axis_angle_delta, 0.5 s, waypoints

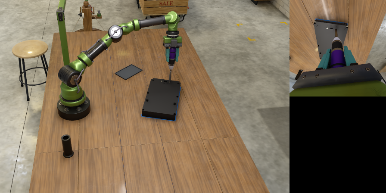R 539 133 961, 0 -27 -96, 100 0 0, 39. Camera 143 -1389 1902, 13 78 -61, 99 -14 3

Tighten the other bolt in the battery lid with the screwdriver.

position: -0.2 0.1 0.0; rotation: -0.81 -0.58 0.08 0.4; gripper: 0.0
